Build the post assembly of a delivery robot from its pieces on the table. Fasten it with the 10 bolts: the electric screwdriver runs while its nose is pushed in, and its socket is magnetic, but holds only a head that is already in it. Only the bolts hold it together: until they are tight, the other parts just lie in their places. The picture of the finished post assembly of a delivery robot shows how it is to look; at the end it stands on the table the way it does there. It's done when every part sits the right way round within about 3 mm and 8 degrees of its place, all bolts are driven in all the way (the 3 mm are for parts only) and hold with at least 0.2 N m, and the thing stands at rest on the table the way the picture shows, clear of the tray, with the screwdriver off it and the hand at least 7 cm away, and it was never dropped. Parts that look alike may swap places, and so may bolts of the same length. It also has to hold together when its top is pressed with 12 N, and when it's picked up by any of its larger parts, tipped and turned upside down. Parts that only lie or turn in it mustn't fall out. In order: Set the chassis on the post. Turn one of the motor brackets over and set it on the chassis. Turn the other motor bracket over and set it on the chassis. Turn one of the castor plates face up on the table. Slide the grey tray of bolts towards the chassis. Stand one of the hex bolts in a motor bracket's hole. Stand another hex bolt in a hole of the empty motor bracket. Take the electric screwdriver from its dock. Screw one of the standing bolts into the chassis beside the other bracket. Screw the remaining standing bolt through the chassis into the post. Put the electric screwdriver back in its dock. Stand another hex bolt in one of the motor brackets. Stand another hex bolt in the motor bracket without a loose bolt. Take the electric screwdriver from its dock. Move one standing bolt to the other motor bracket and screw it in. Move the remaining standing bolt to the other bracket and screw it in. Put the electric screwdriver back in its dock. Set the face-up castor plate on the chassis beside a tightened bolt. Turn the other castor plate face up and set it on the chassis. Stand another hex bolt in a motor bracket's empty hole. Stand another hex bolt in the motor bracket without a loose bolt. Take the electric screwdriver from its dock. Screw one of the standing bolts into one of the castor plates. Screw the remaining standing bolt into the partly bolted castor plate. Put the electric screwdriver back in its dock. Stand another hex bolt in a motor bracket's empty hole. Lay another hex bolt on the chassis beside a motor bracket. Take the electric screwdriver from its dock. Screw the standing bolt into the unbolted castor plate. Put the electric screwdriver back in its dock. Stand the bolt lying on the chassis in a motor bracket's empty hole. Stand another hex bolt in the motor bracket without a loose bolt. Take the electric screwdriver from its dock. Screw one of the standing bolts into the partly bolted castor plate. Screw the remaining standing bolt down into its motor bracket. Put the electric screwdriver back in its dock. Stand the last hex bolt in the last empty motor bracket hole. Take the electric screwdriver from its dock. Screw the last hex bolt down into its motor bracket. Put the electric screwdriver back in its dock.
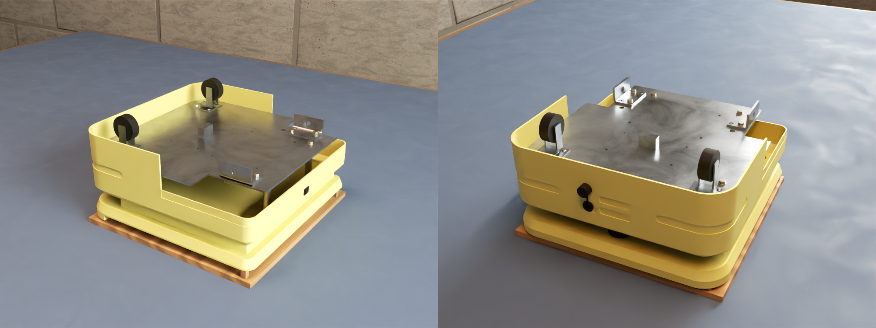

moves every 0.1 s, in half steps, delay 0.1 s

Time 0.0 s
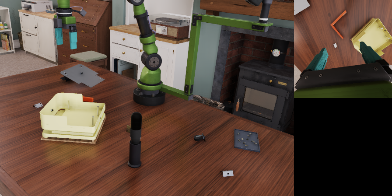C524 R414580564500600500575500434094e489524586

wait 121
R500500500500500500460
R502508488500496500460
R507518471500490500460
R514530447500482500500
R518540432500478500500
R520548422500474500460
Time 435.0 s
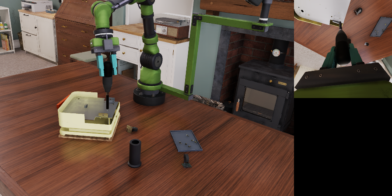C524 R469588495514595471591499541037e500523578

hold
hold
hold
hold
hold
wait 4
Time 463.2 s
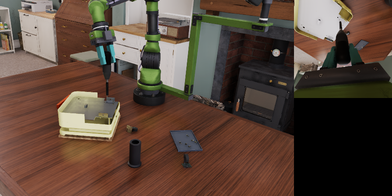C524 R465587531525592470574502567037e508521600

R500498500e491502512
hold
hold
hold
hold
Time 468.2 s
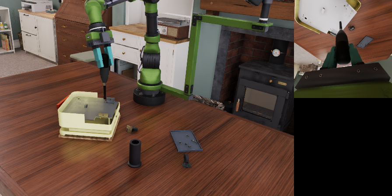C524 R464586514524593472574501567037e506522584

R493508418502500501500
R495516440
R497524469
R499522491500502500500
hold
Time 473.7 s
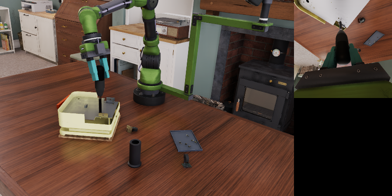C524 R463592496524593474575500567037e502526567

R497504503
R497502503
R497504501
R499506502
R499506502
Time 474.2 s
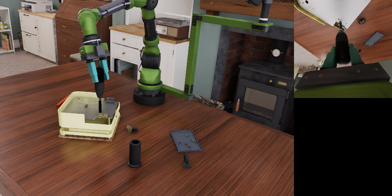C524 R462594496524593473575499567037e502526566

R500498500500500500500
hold
hold
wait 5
R503498499
R506500496
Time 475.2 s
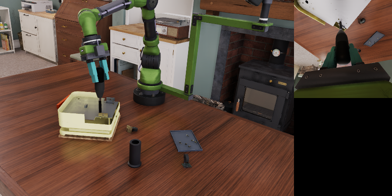C524 R462594496524593473575500567037e502526566

R507500494
R506500496
R503500499
R495500502
R492500503
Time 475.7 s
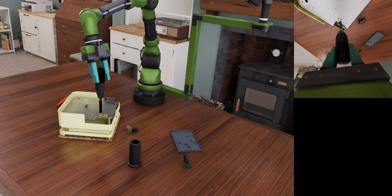C524 R463594496523594474575500567037e502526566

R494500504
R499500502
R502500501
R503500497
hold
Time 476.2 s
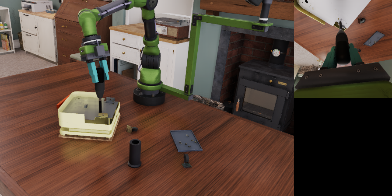C524 R463594496525593473575500567037e502526566

hold
hold
hold
Re483498515
hold
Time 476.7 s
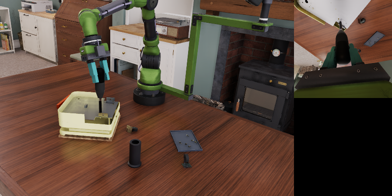C524 R463594496524593474575500567037e502526566

hold
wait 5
R500504500
R500508500
R500510500
hold
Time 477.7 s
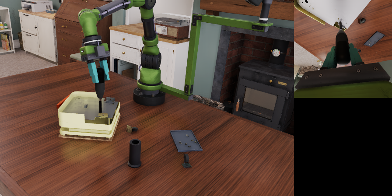C524 R463594496524593474575500567037e500526568

hold
R500508500
hold
R501510498
hold
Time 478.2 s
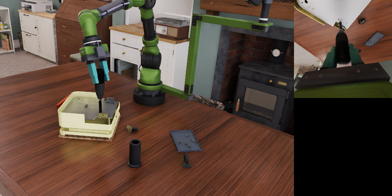C524 R463595496524593474575499567037e500526568

hold
hold
R502508501
hold
hold
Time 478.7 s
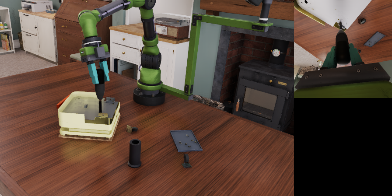C524 R463595496524593474575499567037e500526568

R501508498
R501510498
hold
hold
hold
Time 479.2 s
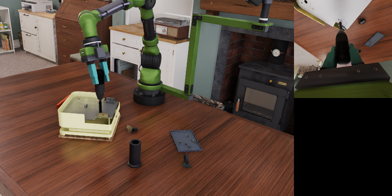C524 R463595496524593474575499567037e500526568

hold
hold
R502510501
hold
R500508500
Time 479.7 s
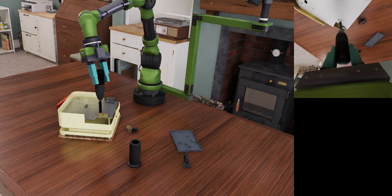C524 R463596496524593474575500567037e500526568

hold
hold
R501510498
hold
hold
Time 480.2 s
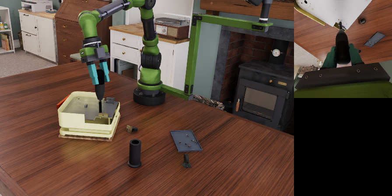C524 R463596496524593474575499567037e500526568

R502508501
hold
hold
hold
R501510498
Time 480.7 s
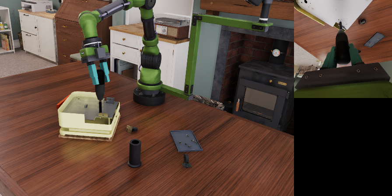C524 R463596496524593474574500567037e500526568

hold
R500508500
hold
hold
hold
